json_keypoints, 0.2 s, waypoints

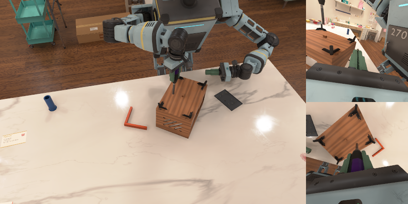R 502 -175 333, 0 0 -100, 56 -83 0, 29. L 366 64 196, -26 -96 -7, -96 26 0, 3. Base. Camera 1256 -431 1082, -63 13 -76, 20 98 -1
{"right": {"points": [501.9, -175.1, 452.6, 488.6, -154.9, 332.6, 516.0, -195.6, 332.7]}, "left": {"points": [397.3, 179.9, 204.2, 354.9, 67.4, 195.7, 376.6, 61.5, 195.6]}, "base": [0.0, 0.0, 0.000]}

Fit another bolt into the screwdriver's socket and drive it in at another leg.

{"right": {"points": [475.9, -131.9, 455.0, 470.2, -123.3, 335.0, 481.5, -140.2, 335.0]}, "left": {"points": [397.4, 179.9, 203.9, 353.6, 67.8, 195.4, 378.1, 61.1, 195.3]}, "base": [-0.2, -0.2, 0.000]}
